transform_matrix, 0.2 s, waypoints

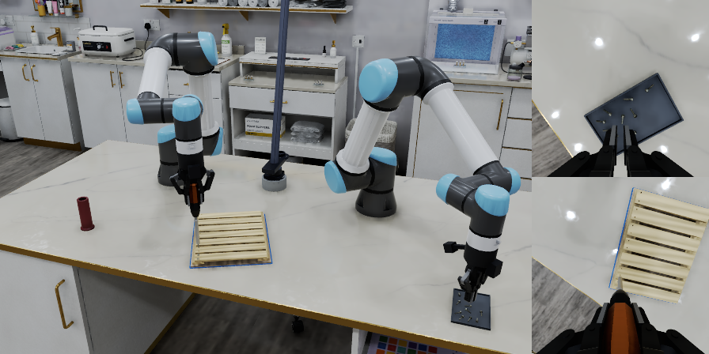R 571 -52 214, 1 1 -100, -62 78 1, 31. L 585 748 67, 0 -4 -100, -85 52 -2, 8. Camera 1807 642 905, -85 -32 -41, -34 94 -2
right matrix: -0.784 -0.620 0.008 0.571 -0.620 0.784 0.014 -0.052 -0.015 0.006 -1.000 0.214; gripper: 0.031
left matrix: -0.521 -0.854 -0.003 0.585 -0.853 0.521 -0.036 0.748 0.033 -0.016 -0.999 0.067; gripper: 0.008

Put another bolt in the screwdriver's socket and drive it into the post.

right matrix: -0.784 -0.620 0.007 0.571 -0.620 0.784 0.014 -0.052 -0.015 0.007 -1.000 0.214; gripper: 0.021
left matrix: -0.511 -0.860 0.007 0.586 -0.860 0.511 -0.005 0.754 0.001 -0.008 -1.000 0.057; gripper: 0.009
